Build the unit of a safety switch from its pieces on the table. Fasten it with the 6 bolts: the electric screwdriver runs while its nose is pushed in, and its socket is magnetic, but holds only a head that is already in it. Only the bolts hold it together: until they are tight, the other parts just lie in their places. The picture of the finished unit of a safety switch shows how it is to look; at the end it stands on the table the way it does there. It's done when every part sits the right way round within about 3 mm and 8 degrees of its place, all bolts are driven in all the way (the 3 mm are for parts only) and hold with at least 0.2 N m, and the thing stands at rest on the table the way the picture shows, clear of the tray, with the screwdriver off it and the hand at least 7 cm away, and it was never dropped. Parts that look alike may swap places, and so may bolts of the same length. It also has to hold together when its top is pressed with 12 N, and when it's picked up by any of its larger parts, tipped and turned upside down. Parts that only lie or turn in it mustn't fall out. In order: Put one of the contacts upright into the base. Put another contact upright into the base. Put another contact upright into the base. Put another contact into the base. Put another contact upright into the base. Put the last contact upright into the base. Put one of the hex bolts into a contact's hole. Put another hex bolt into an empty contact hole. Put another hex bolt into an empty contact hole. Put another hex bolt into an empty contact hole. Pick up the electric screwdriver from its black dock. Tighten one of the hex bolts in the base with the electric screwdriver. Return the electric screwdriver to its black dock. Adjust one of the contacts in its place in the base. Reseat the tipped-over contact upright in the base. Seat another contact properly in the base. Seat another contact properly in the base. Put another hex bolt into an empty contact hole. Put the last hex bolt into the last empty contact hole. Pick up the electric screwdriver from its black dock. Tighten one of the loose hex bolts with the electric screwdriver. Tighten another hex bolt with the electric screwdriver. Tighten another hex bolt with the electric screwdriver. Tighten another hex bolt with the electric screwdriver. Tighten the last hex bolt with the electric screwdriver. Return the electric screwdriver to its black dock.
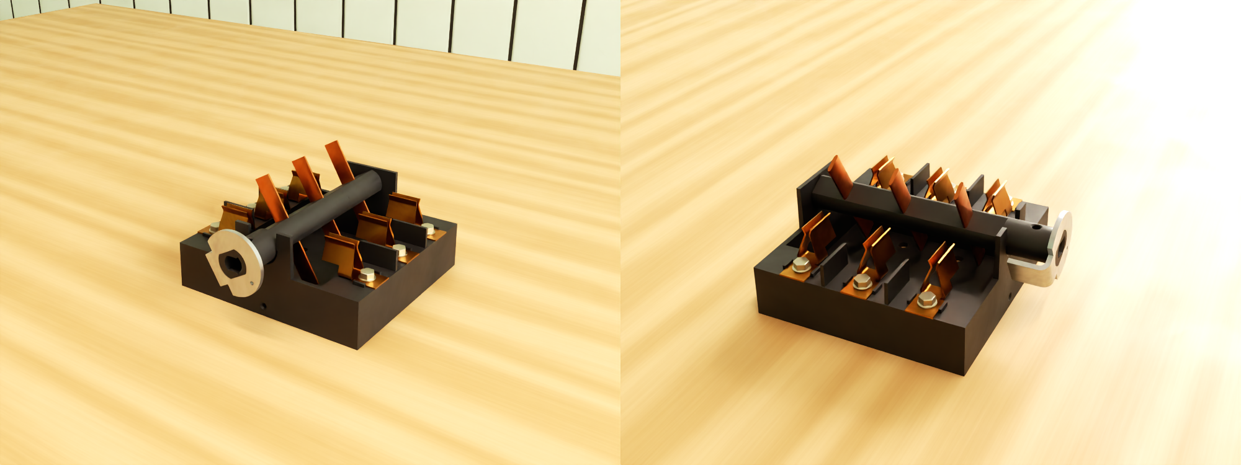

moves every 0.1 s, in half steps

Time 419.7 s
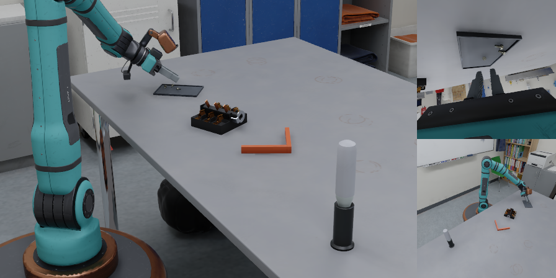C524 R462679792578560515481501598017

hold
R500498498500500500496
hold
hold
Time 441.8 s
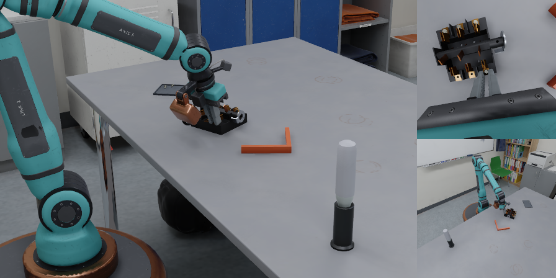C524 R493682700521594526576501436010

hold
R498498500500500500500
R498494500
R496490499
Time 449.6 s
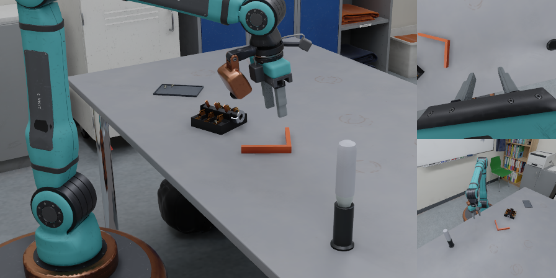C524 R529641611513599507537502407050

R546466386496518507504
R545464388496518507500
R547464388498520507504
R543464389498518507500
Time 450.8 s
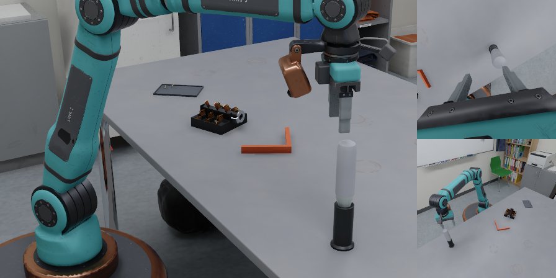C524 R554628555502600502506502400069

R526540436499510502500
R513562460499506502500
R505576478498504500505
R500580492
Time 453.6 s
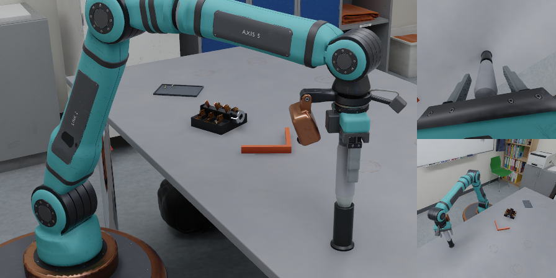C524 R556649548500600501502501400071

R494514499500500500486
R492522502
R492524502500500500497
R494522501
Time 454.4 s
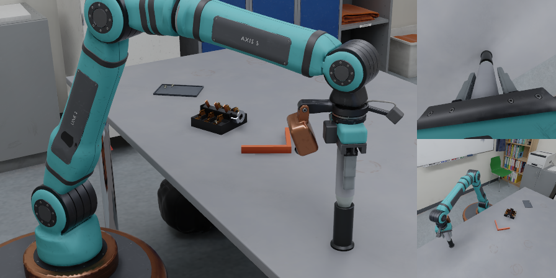C524 R555654548500600501502501400047

R498502500500500500460
R498502499500500500490
R498502499500500500490
R498502499500500500490
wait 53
R498498499
R500488498
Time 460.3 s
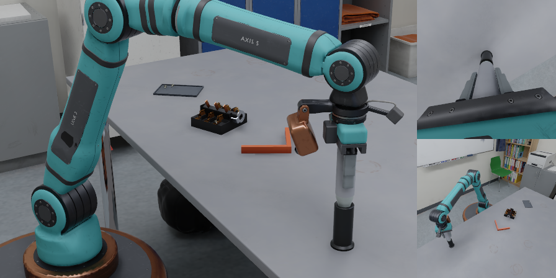C524 R555654548500600501502501400038

R500470498
R498440499
R496410499
R496386501500500498500
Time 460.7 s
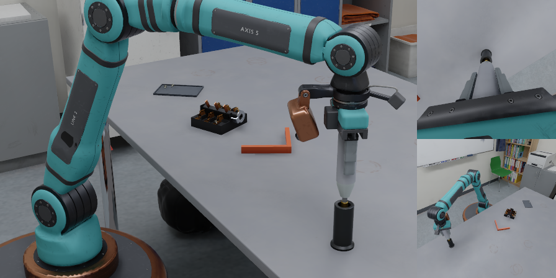C524 R555644548500600501502501400038

R495382505
R488390519500498498500
R479412542500494500500
R469436567500488500500
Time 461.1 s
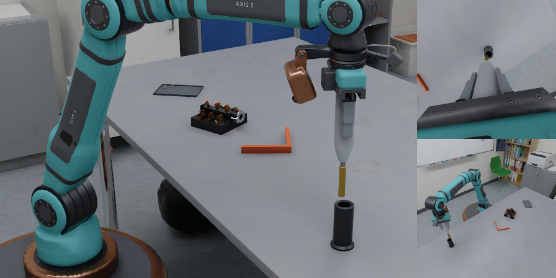C524 R554629551500600501503501400038

R460458588500484500500
R453474604500482500500
R451482613502482500500
R452488615502482500500
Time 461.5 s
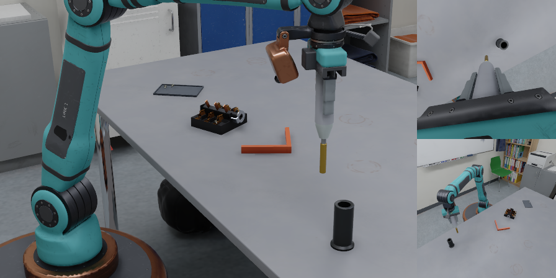C524 R546623570500600501514501401038

R450492615502482500500
R446494614500480500500
R442496615500480500500
R441498611500480500500
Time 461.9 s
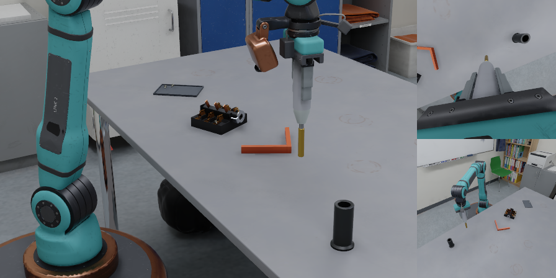C524 R539623587500600501524500403038

R442500609502482500500
R444504608502482500500
R447506610502482500500
R446506614500480502500
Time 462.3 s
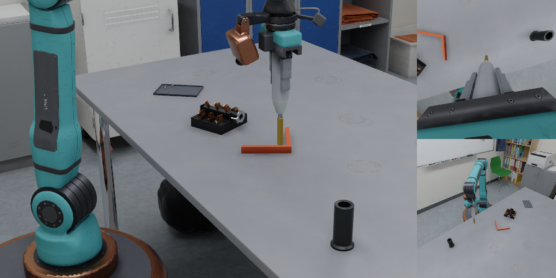C524 R529625606500600501535501406038

R446506614500480502500
R446508614500480500500
R447508612502480500500
R449510611502480500500
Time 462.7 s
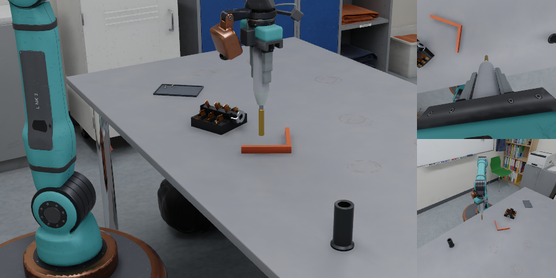C524 R520627626500600500546500411038

R449510613502482500500
R449508613500482500500
R447506614500482500500
R447506614502480500500
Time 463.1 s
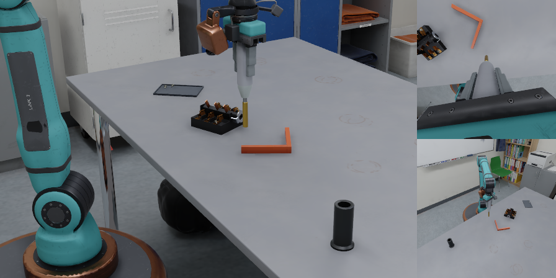C524 R510629648500600500556500417038

R448510616502480500500
R449514613502480500500
R449518611502482501500
R451518611502482501500
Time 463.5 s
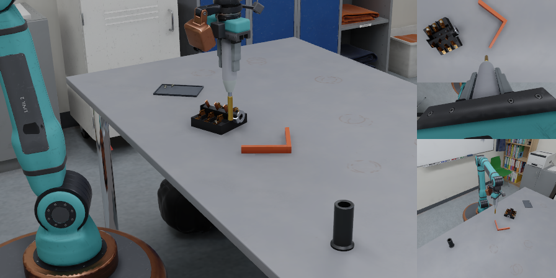C524 R503632666500600500565500424038

R451522611502482501500
R451524611502480500500
R452528606502482500500
R458528597502484500500
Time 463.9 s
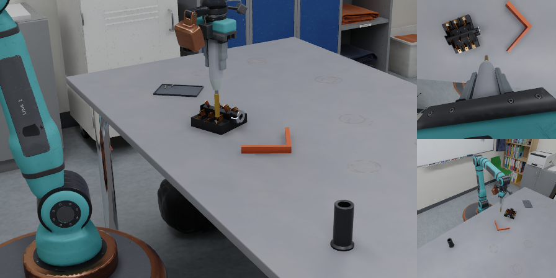C524 R494637684500600500572501431038

R469528582502488500500
R482528560500492500500
R493526539500494500500
R501518520
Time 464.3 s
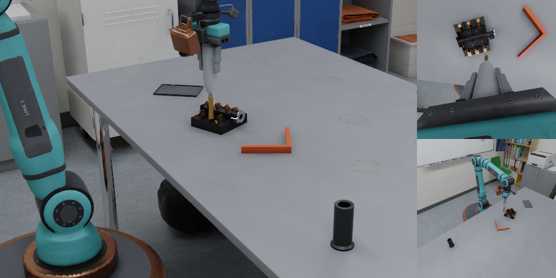C524 R490643697500600500577500436038

R502508510
R501502504
hold
hold
hold
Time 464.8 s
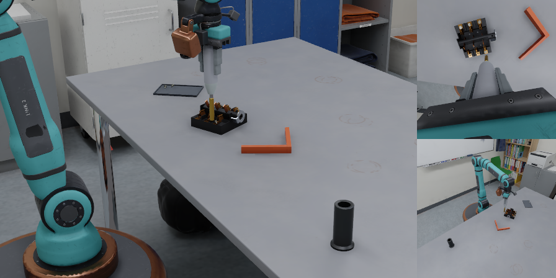C524 R491645698500600500577501436038

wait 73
R503494503
R506494509
R510494514
R510496516
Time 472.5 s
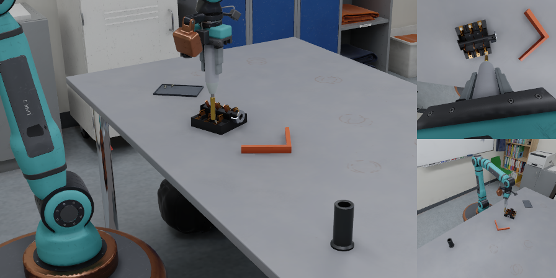C524 R492645699500600500577501436038

R509496512
R506496507
R501498504
R498500500
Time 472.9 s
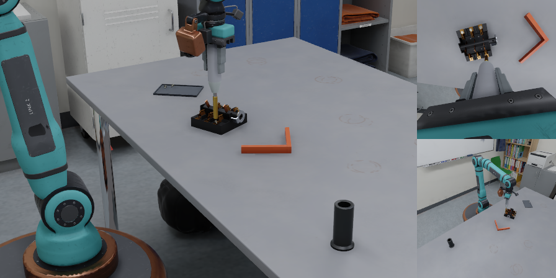C524 R493645701500600500577501436038

R498502499
hold
R498500499
R498500499
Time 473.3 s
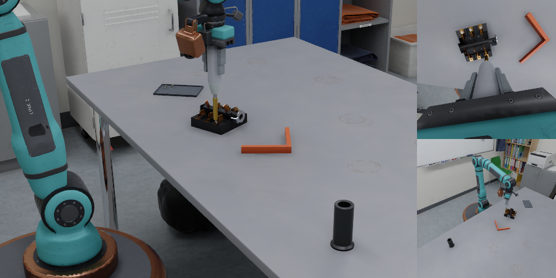C524 R493646701500600500577501436038

hold
hold
R498496500
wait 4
R498496499
R498498499
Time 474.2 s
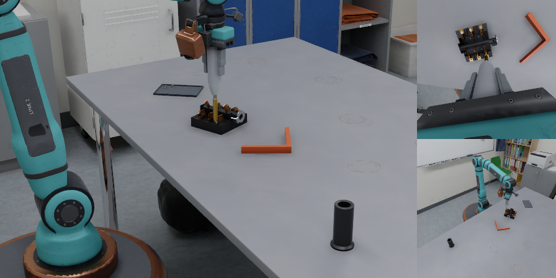C524 R493646701500600500577501436038

hold
hold
hold
hold
hold
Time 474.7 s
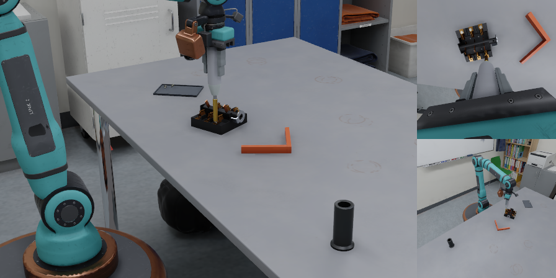C524 R493647701500600500577501436038

hold
hold
hold
R498498500
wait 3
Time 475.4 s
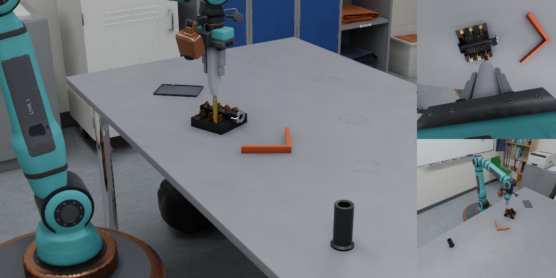C524 R493647701499600500577500436038

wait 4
R498496499
R500496498
hold
R501496498
R501496498
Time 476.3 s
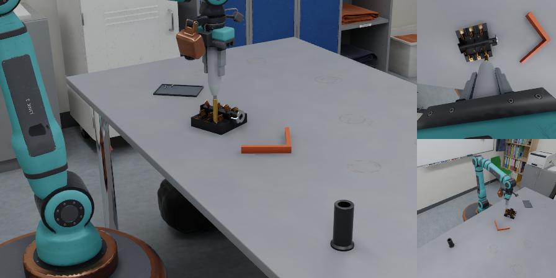C524 R493647701499600500577501436038

R501496498
hold
R501498498
hold
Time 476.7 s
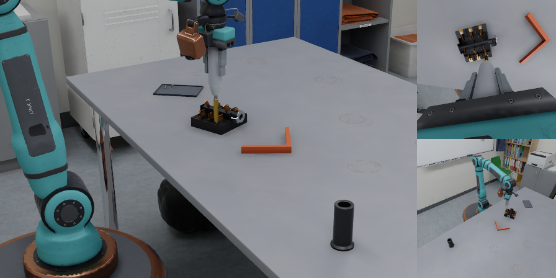C524 R494647701499600501577501436038

R500500498
R498502499500500500500
R496500499
R496502499
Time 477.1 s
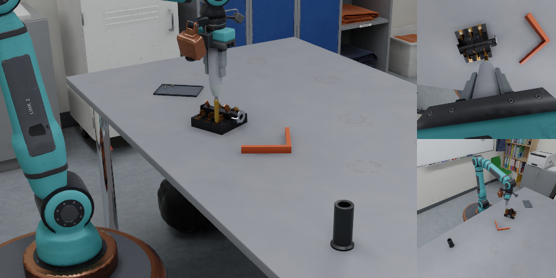C524 R494647701500600501577500436038

hold
R498502500
hold
R498498500
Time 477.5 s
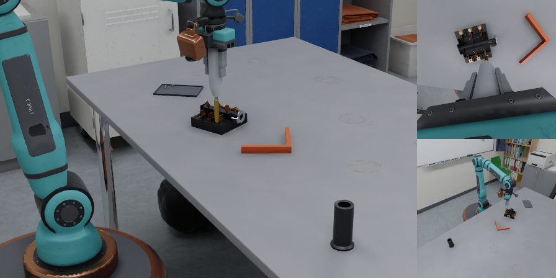C524 R494647701500600500577500436038

hold
hold
R498498499
hold
hold
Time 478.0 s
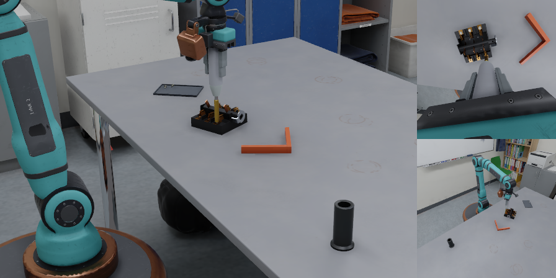C524 R494647701500600500577501436038

hold
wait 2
R498502500
R498506500
R498508499
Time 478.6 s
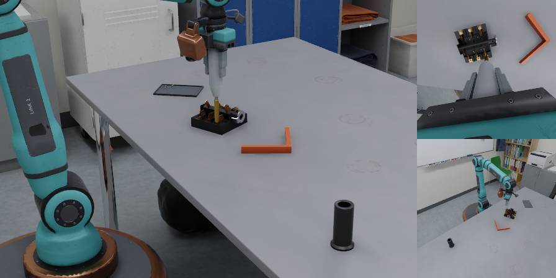C524 R494648701500600500577500436038

R498510499
R498510499
R498510500
R498510500
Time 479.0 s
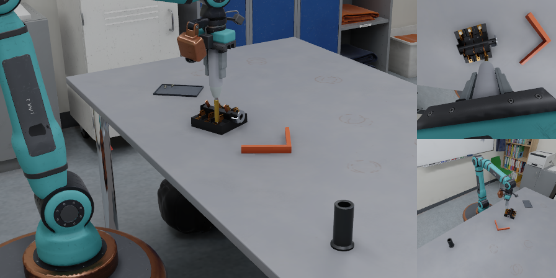C524 R494648701500600501577501436038

R498512499
R498514499
hold
R498516499
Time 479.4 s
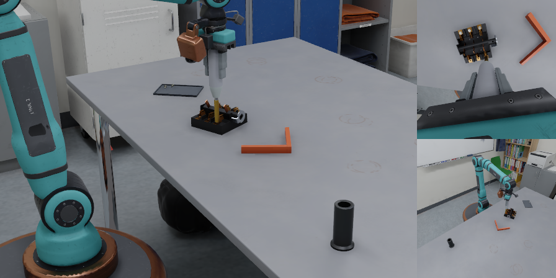C524 R494648701500600500577500436038

hold
R498518499
hold
R500518500
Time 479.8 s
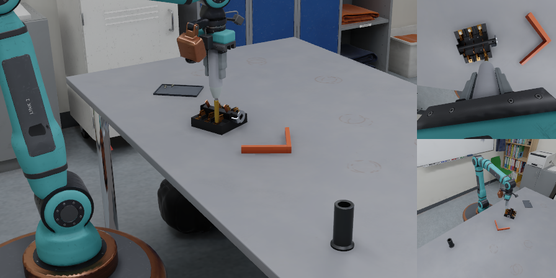C524 R494649701500600501577500436038

hold
hold
hold
hold
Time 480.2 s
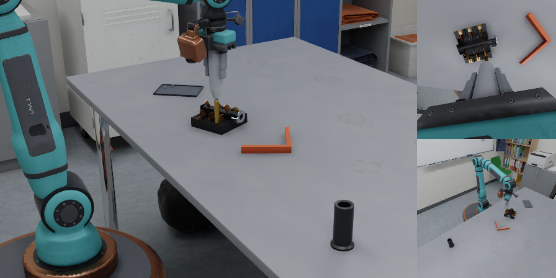C524 R494649701500600500577501436038

hold
hold
hold
hold
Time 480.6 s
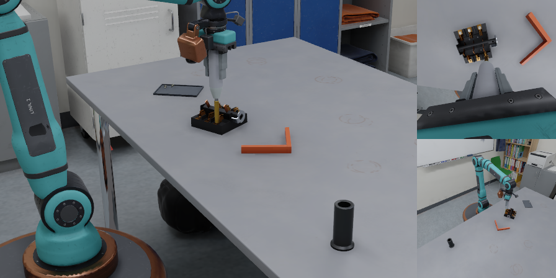C524 R494649701500600500577501436038

hold
hold
hold
hold
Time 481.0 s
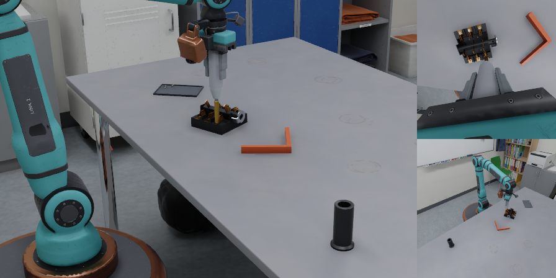C524 R494649701499600500577501436038

R498514499
hold
hold
hold
